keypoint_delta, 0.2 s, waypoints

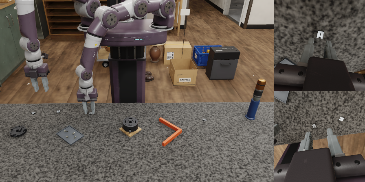R -458 567 942, 0 100 0, -100 0 -1, 36. L -247 714 960, 1 100 1, 100 -1 4, 27. Base. Camera 748, 0 53 85, 100 0 0

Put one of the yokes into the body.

R501499500499501500499500499 L500510499499499500499499500 B500500500
